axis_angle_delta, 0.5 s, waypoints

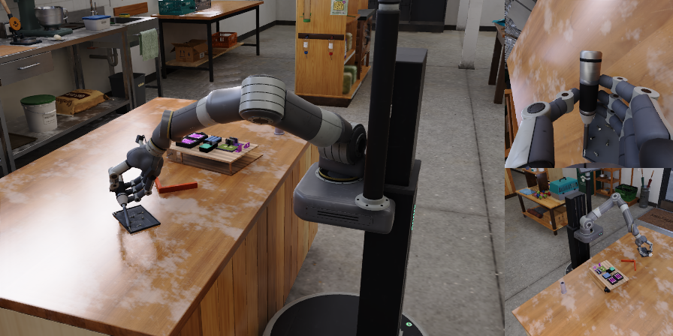R 701 201 71, 63 15 -76, -47 -70 -53, 28, tips 0 -27 176, 30 24 177, 0 24 178, -30 24 177. Base. Camera -207 1396 751, 34 -86 -39, -93 -36 -2

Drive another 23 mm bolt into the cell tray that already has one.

position: -0.2 -0.1 -0.2; rotation: 0.62 -0.70 0.36 12.0; gripper: 1.3; thumb: 0.0 2.6 -1.1; index: 0.0 -1.4 -0.4; middle: 0.0 -1.3 -0.4; ring: 0.0 -1.6 -0.6
base: 0.0 0.0 0.0
